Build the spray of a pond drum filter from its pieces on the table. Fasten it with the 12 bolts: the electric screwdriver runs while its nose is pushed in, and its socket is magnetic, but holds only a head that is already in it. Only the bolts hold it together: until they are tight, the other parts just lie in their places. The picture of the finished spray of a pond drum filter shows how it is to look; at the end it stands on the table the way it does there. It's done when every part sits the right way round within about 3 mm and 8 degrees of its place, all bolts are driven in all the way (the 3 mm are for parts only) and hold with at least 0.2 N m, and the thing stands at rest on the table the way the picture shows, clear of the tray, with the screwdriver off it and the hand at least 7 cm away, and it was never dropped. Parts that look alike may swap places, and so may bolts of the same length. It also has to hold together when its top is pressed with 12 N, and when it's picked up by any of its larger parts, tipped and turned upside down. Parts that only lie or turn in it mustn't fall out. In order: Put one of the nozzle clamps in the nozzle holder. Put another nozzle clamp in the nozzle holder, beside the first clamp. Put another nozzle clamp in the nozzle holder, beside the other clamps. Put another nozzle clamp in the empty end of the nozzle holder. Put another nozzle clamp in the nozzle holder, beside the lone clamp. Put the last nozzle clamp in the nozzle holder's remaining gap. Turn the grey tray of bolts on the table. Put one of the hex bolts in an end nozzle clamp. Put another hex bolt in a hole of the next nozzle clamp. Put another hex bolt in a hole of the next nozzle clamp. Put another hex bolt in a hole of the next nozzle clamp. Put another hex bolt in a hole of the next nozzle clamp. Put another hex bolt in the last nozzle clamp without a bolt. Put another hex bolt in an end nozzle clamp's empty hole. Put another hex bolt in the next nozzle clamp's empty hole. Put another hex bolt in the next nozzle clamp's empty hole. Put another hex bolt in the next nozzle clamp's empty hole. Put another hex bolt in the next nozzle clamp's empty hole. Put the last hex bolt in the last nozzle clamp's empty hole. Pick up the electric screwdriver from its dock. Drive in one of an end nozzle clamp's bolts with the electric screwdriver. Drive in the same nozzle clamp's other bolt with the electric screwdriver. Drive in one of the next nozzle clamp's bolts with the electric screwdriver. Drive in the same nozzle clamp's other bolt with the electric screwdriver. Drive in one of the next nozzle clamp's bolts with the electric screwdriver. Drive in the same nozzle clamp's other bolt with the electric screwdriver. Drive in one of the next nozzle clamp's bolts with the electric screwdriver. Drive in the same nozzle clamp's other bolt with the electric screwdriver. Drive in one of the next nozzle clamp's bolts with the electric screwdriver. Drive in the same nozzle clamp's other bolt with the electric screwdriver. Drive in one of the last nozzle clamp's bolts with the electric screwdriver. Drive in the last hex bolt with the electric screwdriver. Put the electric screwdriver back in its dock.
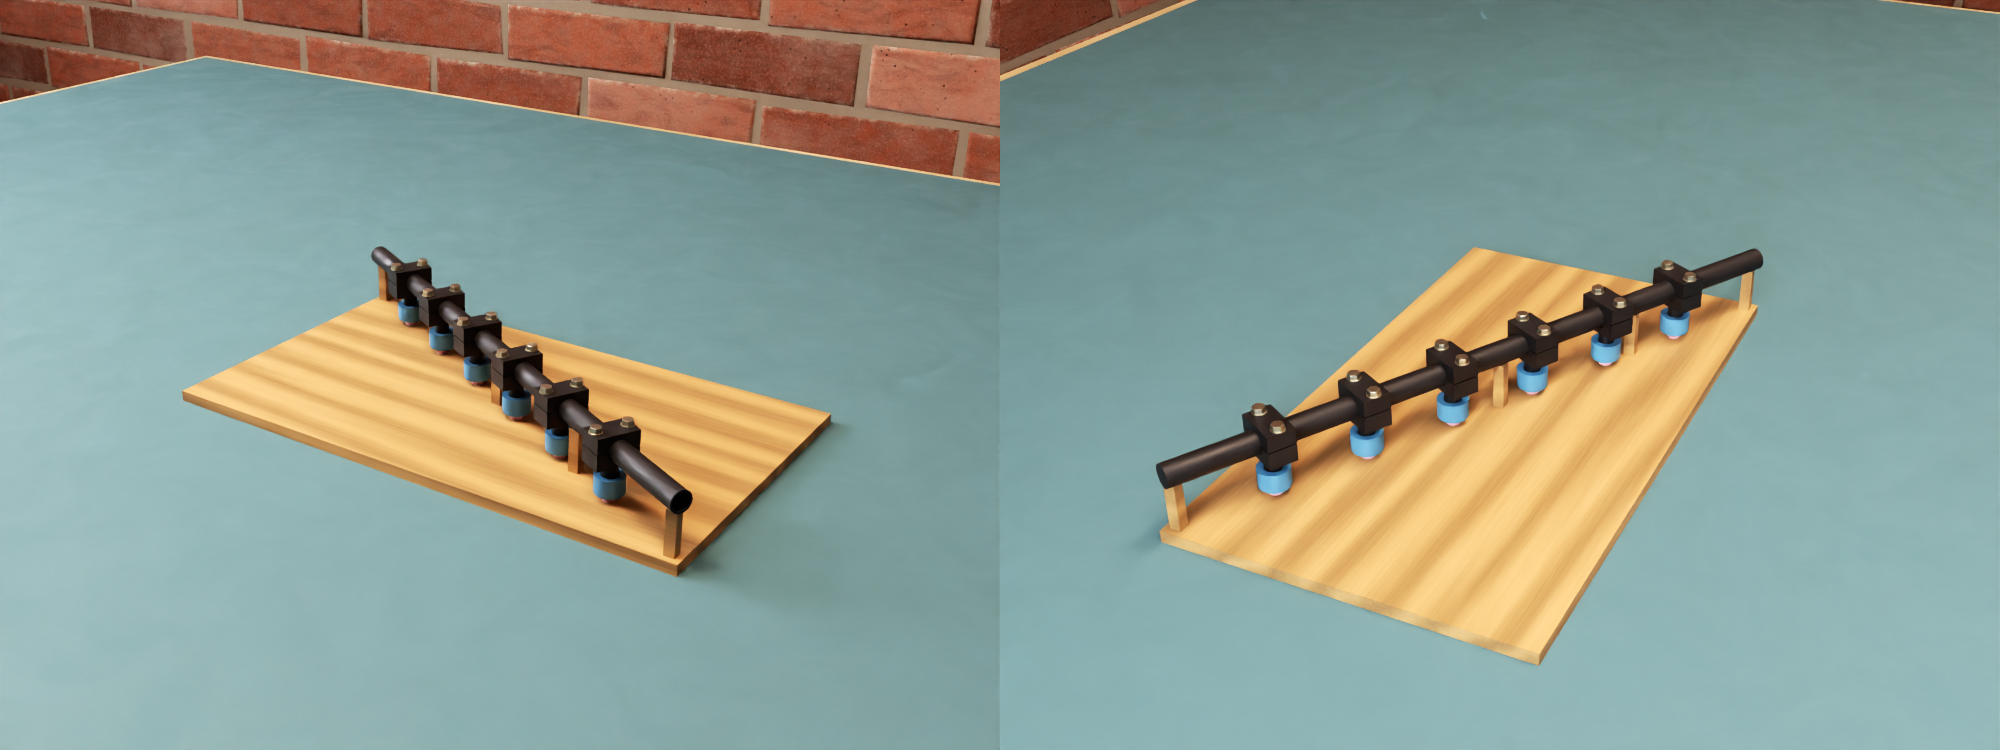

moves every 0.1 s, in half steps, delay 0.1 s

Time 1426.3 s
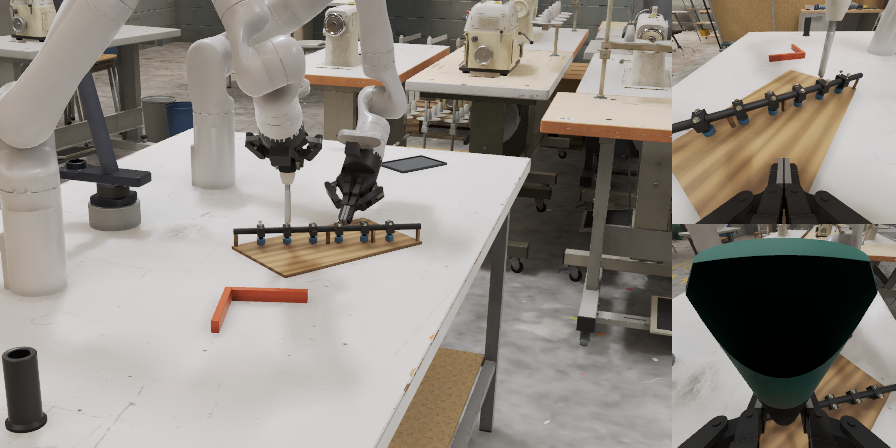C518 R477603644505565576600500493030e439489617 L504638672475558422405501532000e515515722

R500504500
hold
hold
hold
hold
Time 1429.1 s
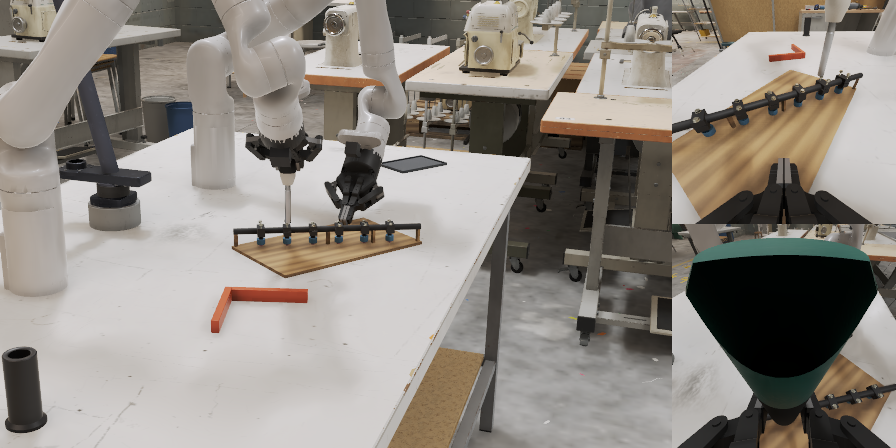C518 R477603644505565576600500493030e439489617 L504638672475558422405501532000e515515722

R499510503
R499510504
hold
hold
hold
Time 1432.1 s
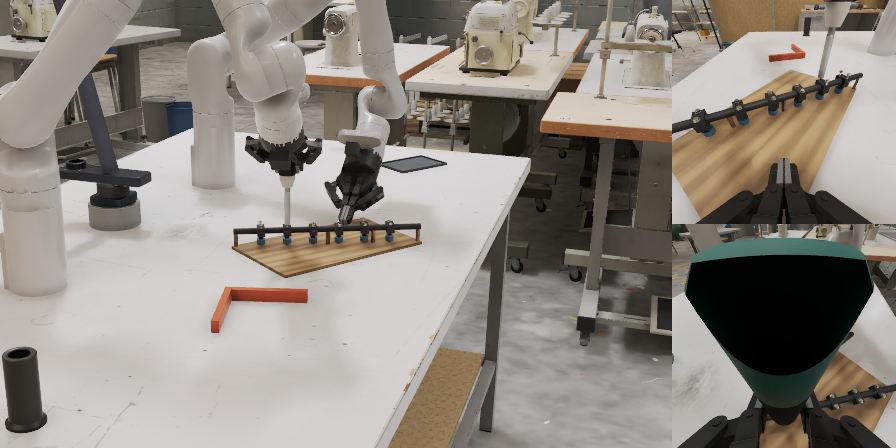C518 R477604644505564576600500493030e440490617 L504638672475558422405501532000e515515722

R501510497
hold
hold
hold
R501510497
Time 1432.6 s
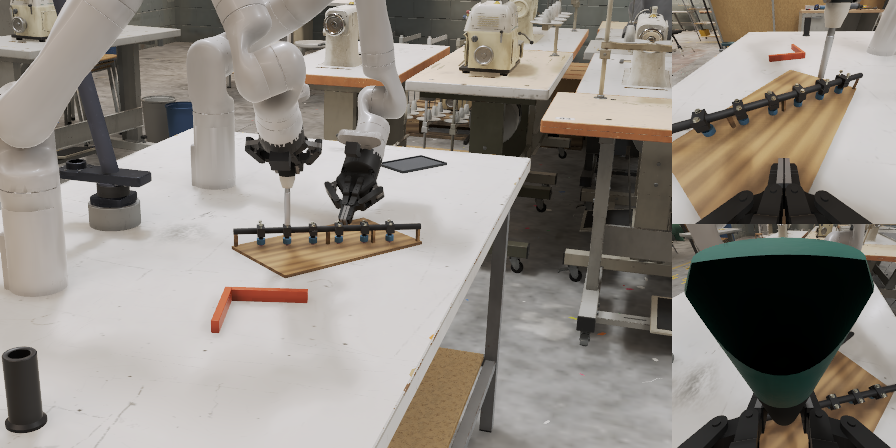C518 R477604644505564577600500494030e440490617 L504638672475558422405501532000e515515722

hold
R501512497
R499512498
hold
hold
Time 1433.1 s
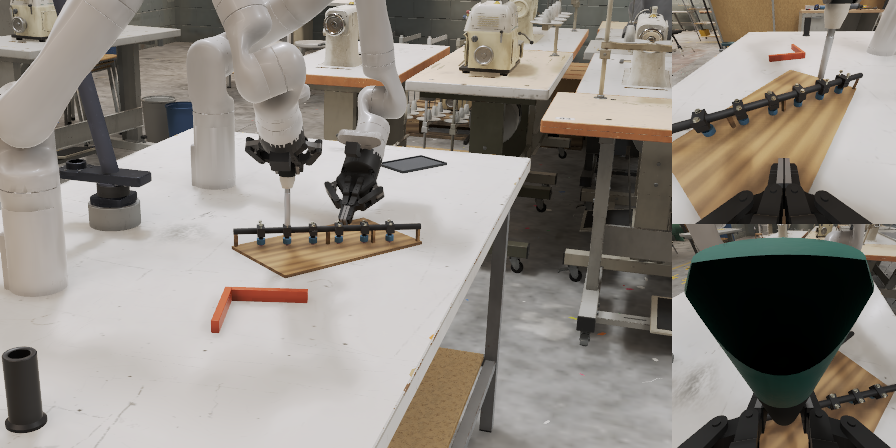C518 R477605644505564577600500493030e441490617 L504638672475558422405501532000e515515722

hold
hold
hold
hold
R502510499
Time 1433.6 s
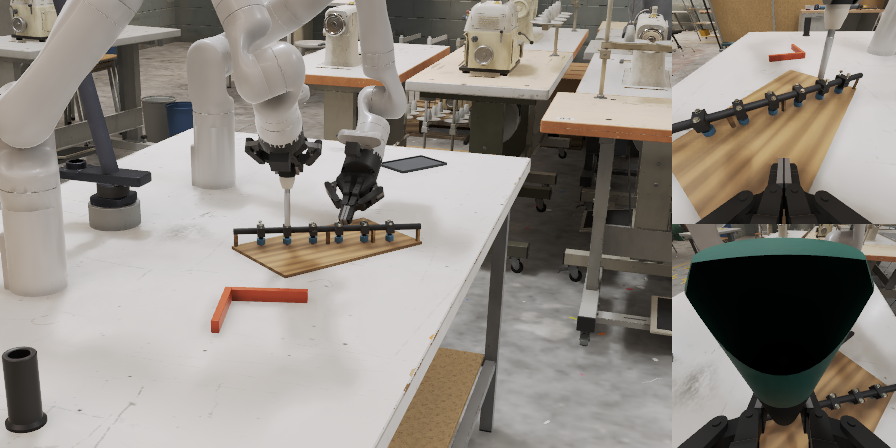C518 R477605644505564577600500493030e441490617 L504638672475558422405501532000e515515722

hold
hold
R500512500
hold
hold
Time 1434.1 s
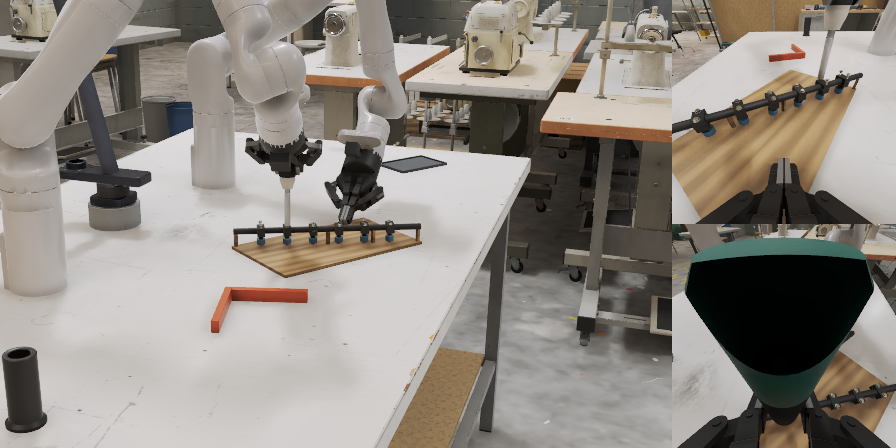C518 R477605644505564576600500493030e441490617 L504638672475558422405501532000e515515722

hold
hold
hold
hold
hold
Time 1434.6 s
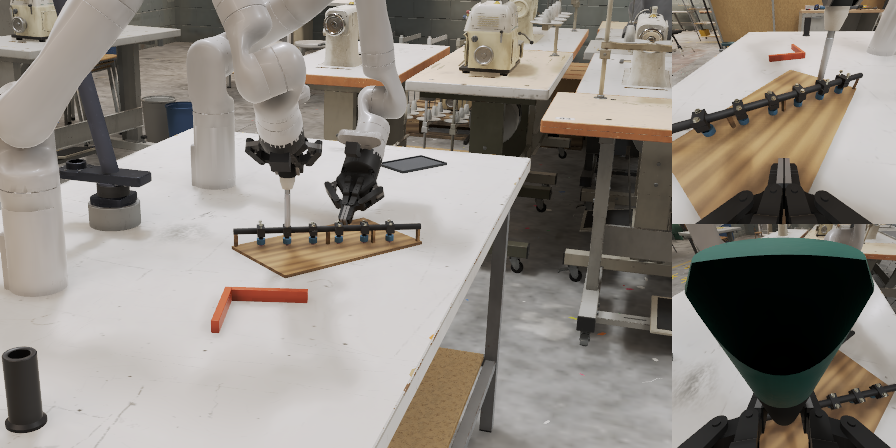C518 R477605644505565576600500493030e441490617 L504638672475558422405501532000e515515722

hold
hold
hold
hold
hold
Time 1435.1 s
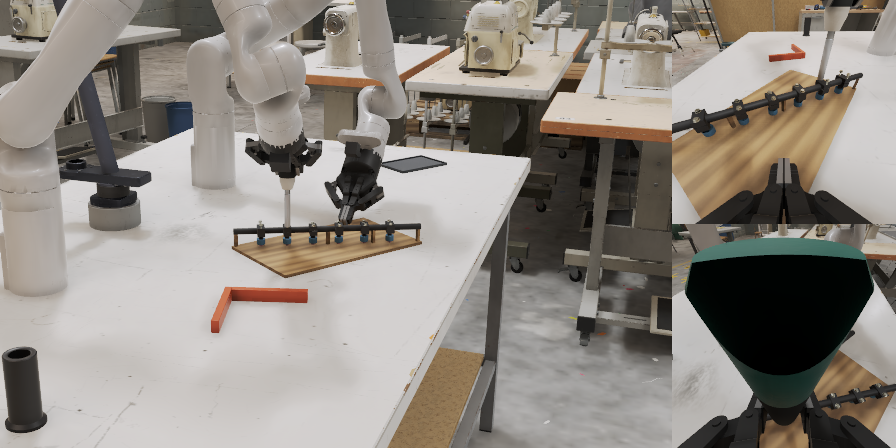C518 R477605644505565576600500493030e441491617 L504638672475558422405501532000e515515722

hold
hold
R500510500
hold
R500512500
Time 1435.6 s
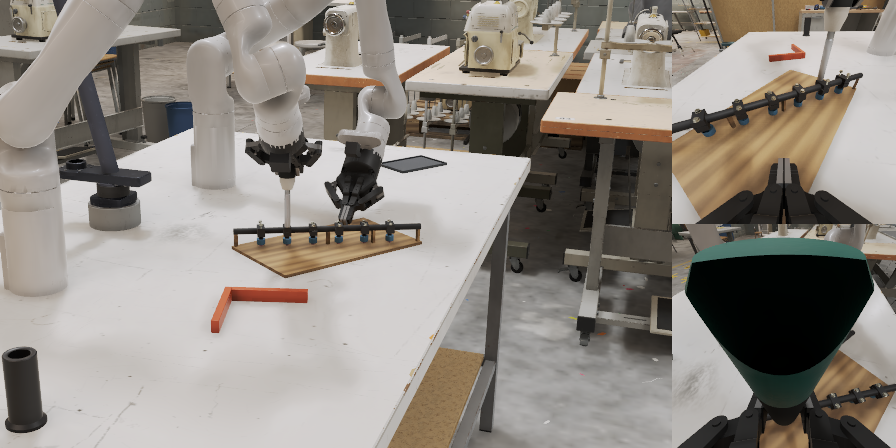C518 R477605644505565576600500493030e441491617 L504638672475558422405501532000e515515722

hold
hold
R502510499
hold
hold
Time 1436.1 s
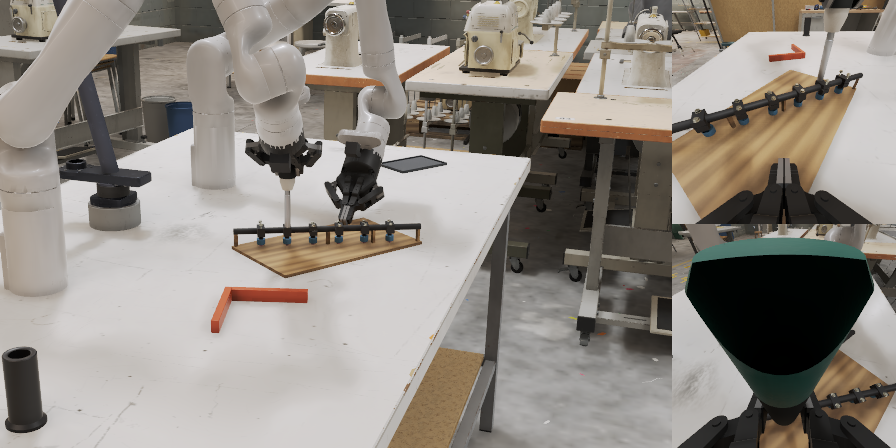C518 R477605644505565576600500493030e441491618 L504638672475558422405501532000e515515722

hold
hold
hold
hold
hold
